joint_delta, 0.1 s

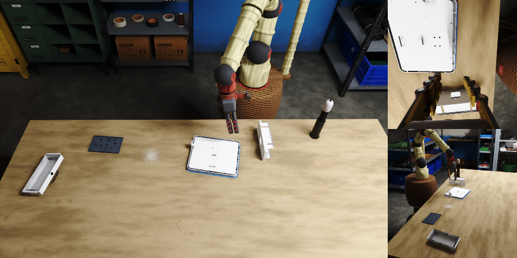R joints 27 -16 54 85 14 62 62, 470 -156 894, 4 22 -97, -99 11 -1, 51. Torso joints 55. Base. Camera 1380 -332 1893, -66 0 -75, 0 100 0

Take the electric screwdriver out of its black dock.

R480474505519528511342503
